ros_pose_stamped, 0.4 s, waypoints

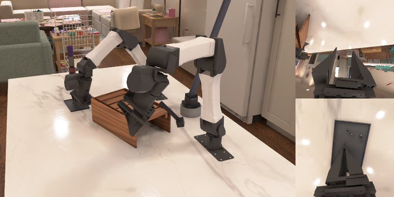R 506 -299 779, 17 -37 -91, -91 -41 -1, 6. L 415 396 957, 46 -38 -80, 65 76 0, 45. Camera 699 1231 1443, -33 -86 -40, -93 36 0
right_pose: {position: {x: 0.5060, y: -0.2993, z: 0.7786}, orientation: {x: 0.822, y: -0.530, z: 0.175, w: 0.109}}
right_gripper: {position: 0.0061}
left_pose: {position: {x: 0.4148, y: 0.3956, z: 0.9567}, orientation: {x: 0.327, y: 0.892, z: -0.106, w: 0.294}}
left_gripper: {position: 0.0454}

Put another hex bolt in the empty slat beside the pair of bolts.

right_pose: {position: {x: 0.5053, y: -0.2072, z: 0.8648}, orientation: {x: 0.826, y: -0.556, z: 0.089, w: -0.028}}
right_gripper: {position: 0.0015}
left_pose: {position: {x: 0.4147, y: 0.3955, z: 0.9570}, orientation: {x: 0.327, y: 0.892, z: -0.104, w: 0.294}}
